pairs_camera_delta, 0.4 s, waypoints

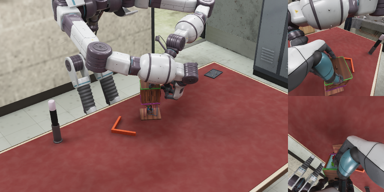R 102 -44 2035, -72 -13 68, 23 89 40, 0, tips 29 55 100, 26 59 153, 9 55 93. L 35 -80 2015, -58 72 38, -8 -51 85, 50, tips 22 -9 154, 22 -104 155, 8 -55 81. Base. Camera 1180, -2 -86 -51

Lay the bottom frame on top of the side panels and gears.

R: position x=+0 y=+0 z=+0 grip=+1 thumb thumb_x=+0 thumb_y=+0 thumb_z=+0 index index_x=+0 index_y=+1 index_z=+0 middle middle_x=+0 middle_y=+0 middle_z=+1 | L: position x=+0 y=+0 z=+0 rotation rx=+0.2 ry=+0.0 rz=+0.0 grip=+22 thumb thumb_x=+0 thumb_y=+13 thumb_z=-1 index index_x=-1 index_y=-18 index_z=-2 middle middle_x=+0 middle_y=+1 middle_z=+11 | base forward=+0 left=+0 turn_left=+0.0
